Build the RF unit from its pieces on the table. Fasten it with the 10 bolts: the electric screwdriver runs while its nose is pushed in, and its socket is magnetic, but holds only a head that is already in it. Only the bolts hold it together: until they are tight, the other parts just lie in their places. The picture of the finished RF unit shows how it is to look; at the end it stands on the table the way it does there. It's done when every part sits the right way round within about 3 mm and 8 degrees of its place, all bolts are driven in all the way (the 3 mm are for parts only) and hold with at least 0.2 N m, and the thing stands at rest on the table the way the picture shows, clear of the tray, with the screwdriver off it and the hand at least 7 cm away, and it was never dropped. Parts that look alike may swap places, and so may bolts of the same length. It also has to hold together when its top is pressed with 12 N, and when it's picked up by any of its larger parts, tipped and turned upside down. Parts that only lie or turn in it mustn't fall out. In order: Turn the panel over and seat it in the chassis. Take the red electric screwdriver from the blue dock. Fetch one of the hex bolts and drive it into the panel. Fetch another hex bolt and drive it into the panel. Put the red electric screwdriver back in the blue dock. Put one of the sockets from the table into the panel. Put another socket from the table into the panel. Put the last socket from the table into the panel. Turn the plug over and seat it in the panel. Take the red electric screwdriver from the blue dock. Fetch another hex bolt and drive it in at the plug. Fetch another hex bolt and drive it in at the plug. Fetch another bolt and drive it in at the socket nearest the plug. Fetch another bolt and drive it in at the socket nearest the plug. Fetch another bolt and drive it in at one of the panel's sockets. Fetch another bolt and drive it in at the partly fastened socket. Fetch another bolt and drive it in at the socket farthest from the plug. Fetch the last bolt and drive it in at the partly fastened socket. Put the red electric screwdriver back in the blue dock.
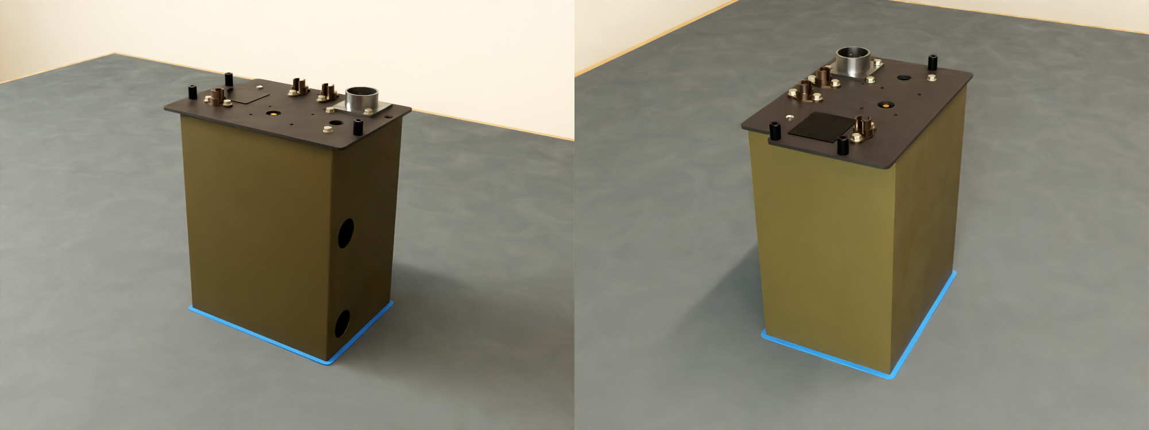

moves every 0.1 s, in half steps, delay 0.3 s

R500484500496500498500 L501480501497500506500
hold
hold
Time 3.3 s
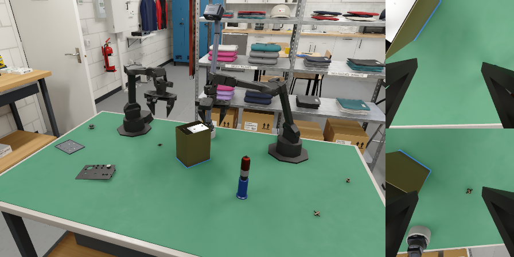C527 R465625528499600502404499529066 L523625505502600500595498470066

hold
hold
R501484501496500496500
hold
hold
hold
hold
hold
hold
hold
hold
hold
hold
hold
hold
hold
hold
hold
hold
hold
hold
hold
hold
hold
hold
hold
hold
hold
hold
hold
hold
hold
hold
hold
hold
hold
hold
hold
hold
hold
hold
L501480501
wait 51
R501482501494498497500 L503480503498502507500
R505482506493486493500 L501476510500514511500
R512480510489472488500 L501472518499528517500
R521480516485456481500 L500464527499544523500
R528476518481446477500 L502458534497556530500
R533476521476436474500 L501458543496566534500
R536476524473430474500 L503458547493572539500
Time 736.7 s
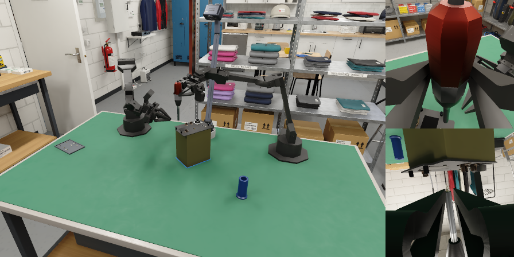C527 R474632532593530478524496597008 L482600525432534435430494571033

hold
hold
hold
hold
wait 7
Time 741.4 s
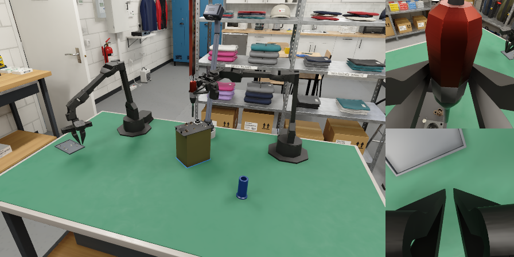C527 R347676549506599487580503561008 L500602541427535441436494576033

R457518539508508509500
R474522524
R488520511
hold
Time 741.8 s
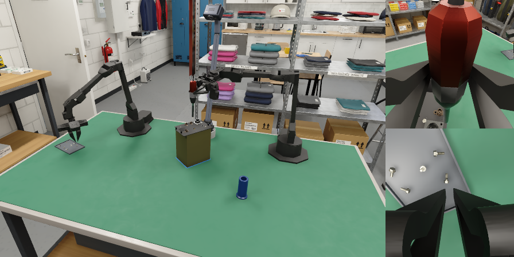C527 R336679560499600496583503555008 L500602541427535441436494576033

hold
hold
hold
hold
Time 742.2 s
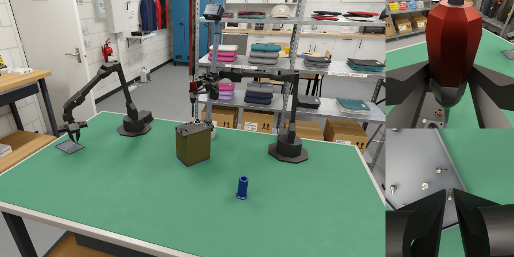C527 R335682562497600497584504554008 L500602541427535441436494576033

hold
hold
hold
hold
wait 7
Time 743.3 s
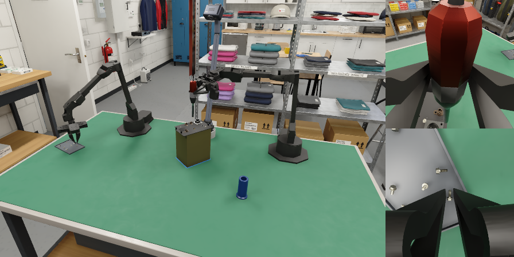C527 R335682562497600497584504554008 L500602541427535441436494576033

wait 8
L513454491
L516458491
L516462488
L516464485
L515464484
L516464482
L515464481
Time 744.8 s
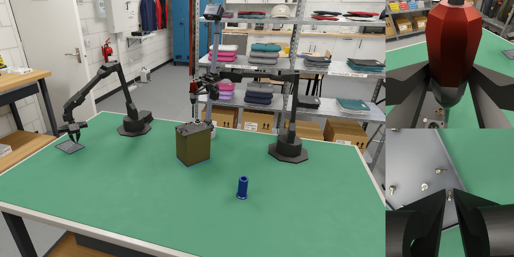C527 R335682562497600497584504554008 L500603540427534441435493576033

L513464485
L512462486
L512462489
L513462488
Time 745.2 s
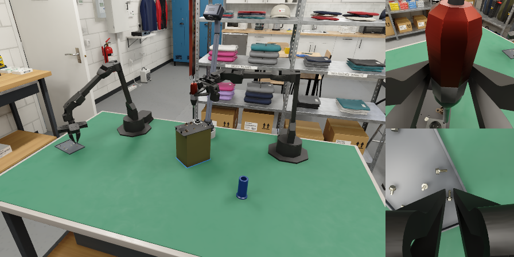C527 R335682562497600497584504554008 L501605540427534441436493576033

L515466489
L513462488
L510458488
L512462492
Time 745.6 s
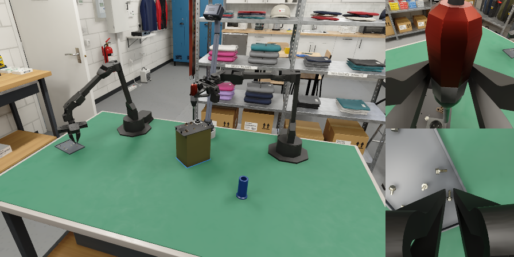C527 R335682562497600497584504554008 L501606539427534441436493576033

L513466496
L513470496
L512468492
hold
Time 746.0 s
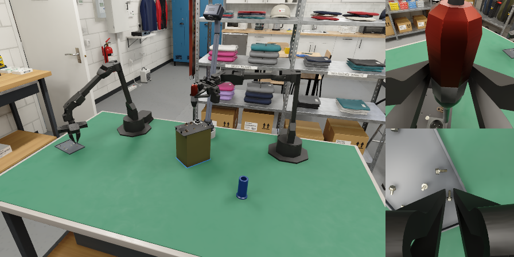C527 R335682562497600497584504554008 L501607539427534441435493576033

hold
hold
hold
hold
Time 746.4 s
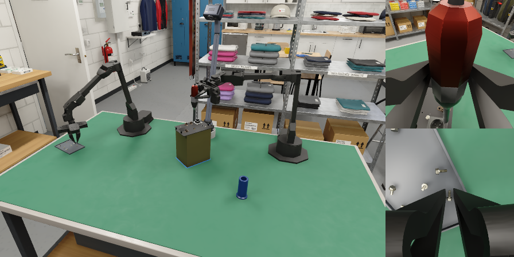C527 R335682562497600497584504554008 L502607539427534441435493576033

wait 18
L507464493
L506464495
L504466496
L504470499
L503470500
L503472503
L503470503
L501470501
L503470500
L503472497
hold
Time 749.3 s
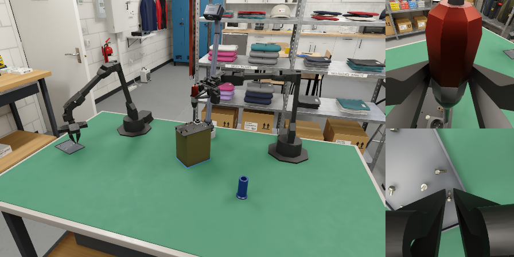C527 R335682562498600497584504554008 L502607539427533441435492576033

L504472496
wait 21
L507472496
L508480500
L511488503
L514500506
L512512508
L510512507
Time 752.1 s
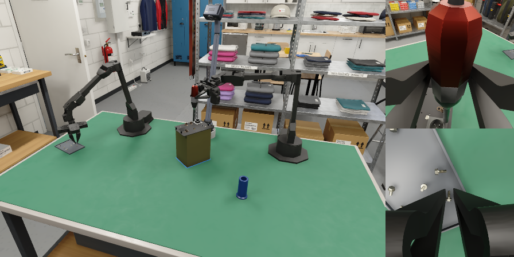C527 R335682562498600497584504554008 L502607539426533441435492576033

L505508506
hold
hold
hold
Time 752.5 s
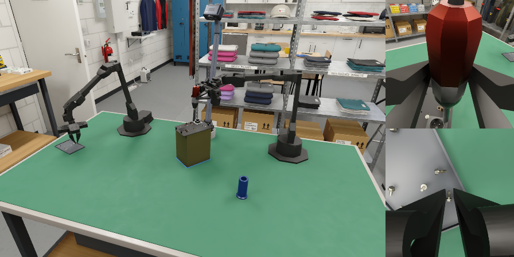C527 R335682562498600497584504554008 L503608539426530440435491576033

hold
L504506504
hold
hold
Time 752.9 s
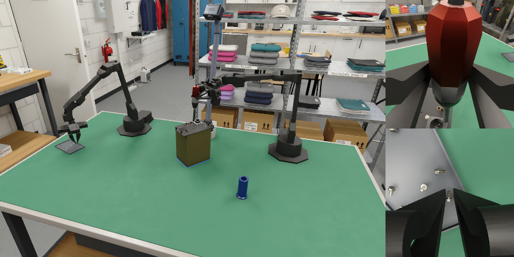C527 R335682562498600497584503554008 L503608539425530440436491576033

hold
hold
hold
hold
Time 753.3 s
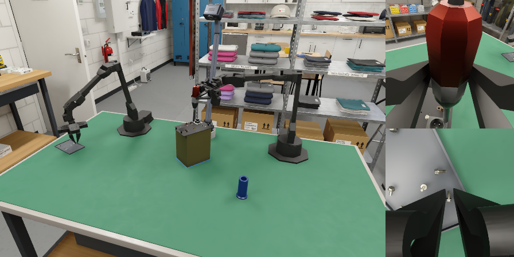C527 R335682562498600497584503554008 L503608539425530440436491576033

hold
L506508503
L507512505
L507510505
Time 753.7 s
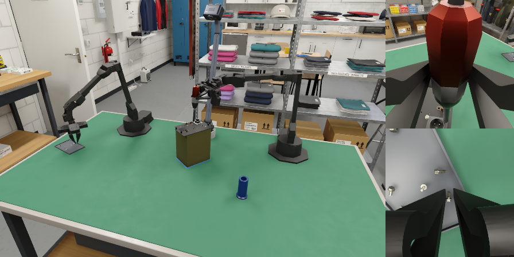C527 R335682562498600497584503554008 L503608539425530440436491576033

L504506504
hold
hold
hold
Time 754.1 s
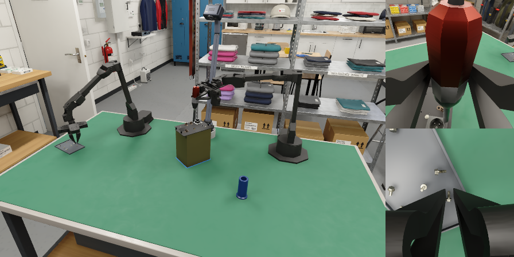C527 R335682562498600497584503554008 L503609539425529440436490576033

L501508504
hold
hold
hold
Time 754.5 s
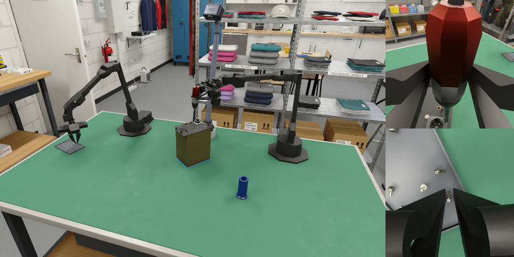C527 R335682562498600497584503554008 L503609539425529440436491576033

hold
hold
hold
L503506506
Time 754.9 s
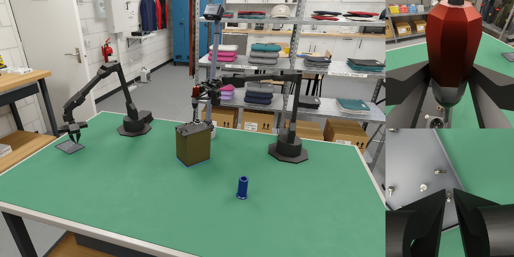C527 R335682562498600497584503554008 L503609539425529440436490576033

hold
L504504504
hold
L503506506
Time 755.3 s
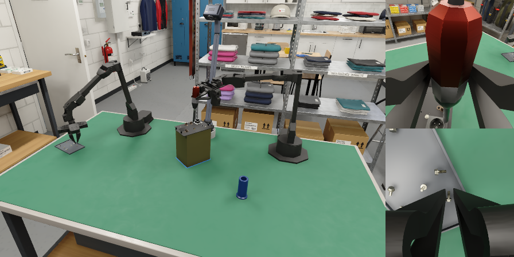C527 R335682562498600497584503554008 L503609539425530440436490576033

L501506504
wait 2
L500508506
hold
L501506504
L503504506
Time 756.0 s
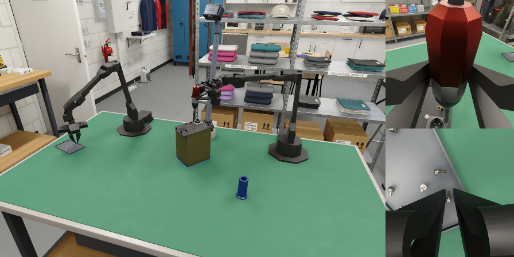C527 R335682562498600497584503554008 L503609539425530440436490576033

hold
hold
L503506506
hold
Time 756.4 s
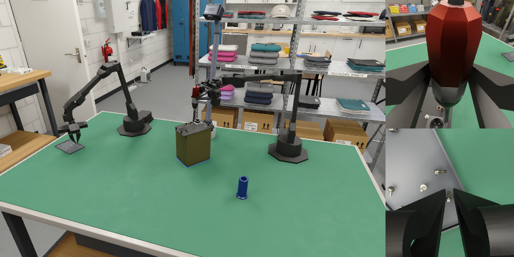C527 R335682562498600497584503554008 L503609539425530440436490576033

L501508504
hold
hold
hold
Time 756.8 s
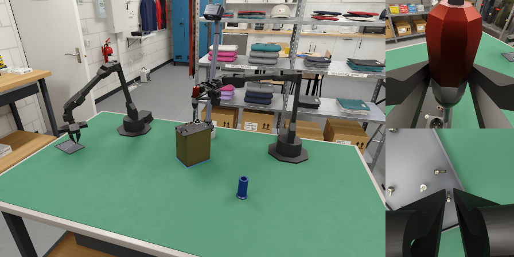C527 R335682562498600497584503554008 L503609539425530440436490576033

L503506506
hold
hold
hold
hold
L501508504
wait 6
L499498501
L496486496
L493476493
L493470493
L495470491
hold
hold
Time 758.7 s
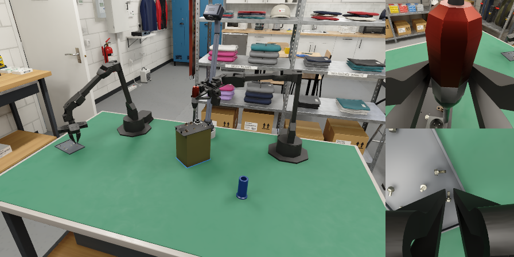C527 R335682562498600497584503554008 L502608539425531441436491576033

hold
hold
hold
hold
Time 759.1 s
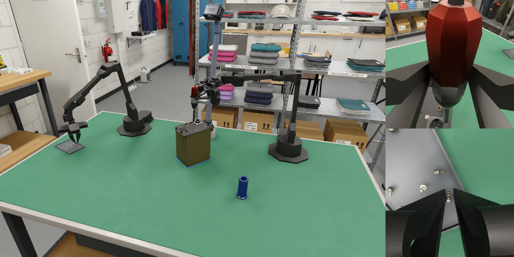C527 R335682562498600497584503554008 L502608539426533441436492576033

hold
hold
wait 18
R494492497500500503500
hold
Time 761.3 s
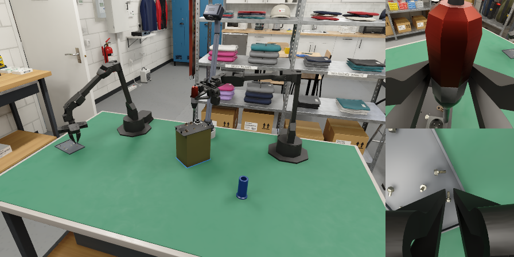C527 R335682562498600497584503554008 L502608539426533441436492576033

hold
hold
hold
hold
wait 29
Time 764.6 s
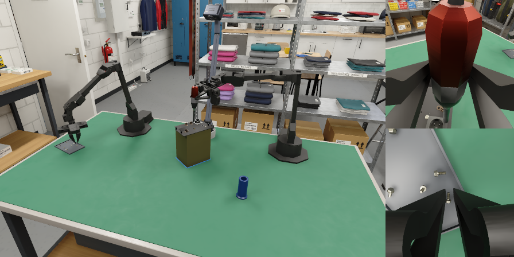C527 R335683563498600498584503554008 L502608539426533441436492576033

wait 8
R495496494499504501500
R497502491499512501500
R497508491499516501500
R496510490497514503500
R497512491
R499510493
R500508494
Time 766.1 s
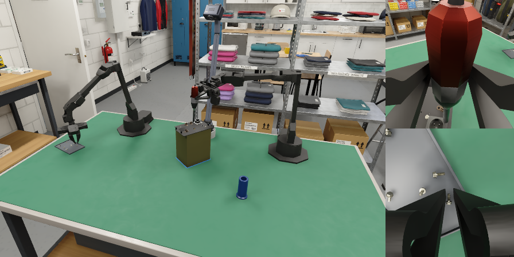C527 R335684562498600498587503549008 L502608539426533441436492576033

hold
hold
R499498496
hold
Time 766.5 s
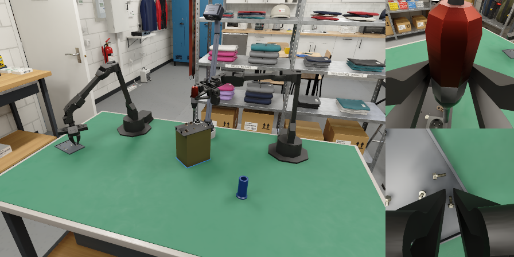C527 R334686562497600498588504547008 L502608539426533441436492576033

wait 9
R499494496
R499488496
R499484496499500501492
hold
hold
hold
hold
hold
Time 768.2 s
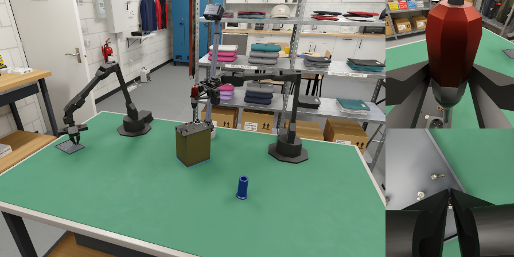C527 R335686562498600498588503547002 L502608539426533441436492576033

hold
R496484493498500504500
hold
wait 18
R493482493
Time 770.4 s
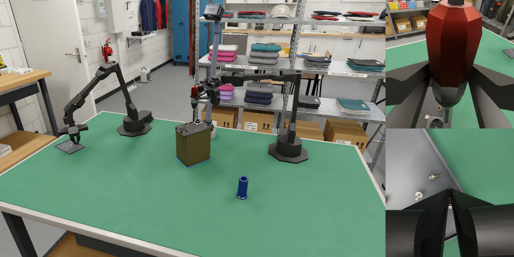C527 R335686562498600499588502547001 L502608539426533441436492576033

R490460490 L500468494
R494436484496498504500
R518420472494494500500
R550418459490488493500
R587432447489482485500
R611446440488478478500
R625454441487476474500
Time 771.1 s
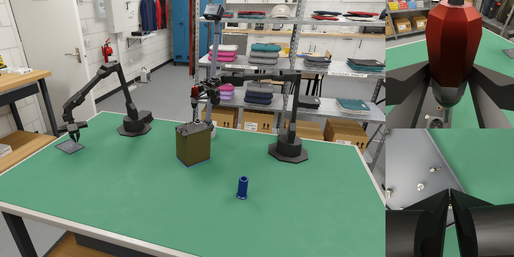C527 R337680561500600499588500548001 L502608539426533441436492576033

R631460444487474474500
R632458445484474474500
R632458445484474474500
R633456450484474474500
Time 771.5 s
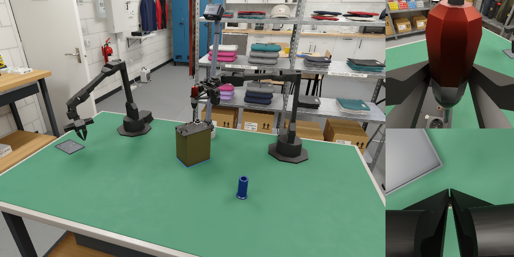C527 R354674553514599495581491557001 L502608539426533441436492576033

R636456453484472474500
R637454457481472474500
R637454460481470474500
R636452464480470472500
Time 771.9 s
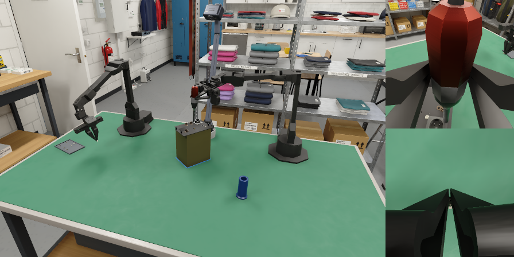C527 R374670545529595492571484569001 L502608539426533441436492576033

R637450468480470472500
R637448471477472472500
R638446473477472472500
R637444474476474474500
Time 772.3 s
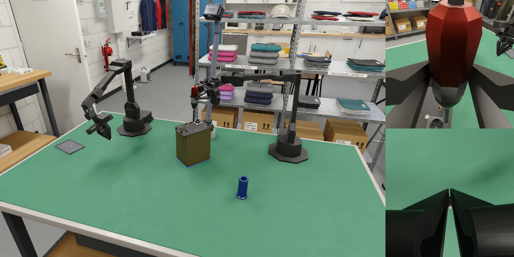C527 R395664539545589491556480580001 L502608539426533441436492576033

R638444475474474472500
R637442480474476472500
R637442482473478471500
R637440482474482469500
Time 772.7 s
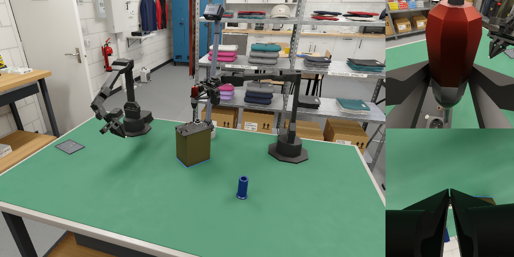C527 R416658535559580490541481589001 L502608539426533441436492576033

R638438484473484468500 L500466494
R638438484474488466500 L497452500498500504500
R636438485477490467500 L493432501497502503500
R635438489479494465500 L479408492501498507500
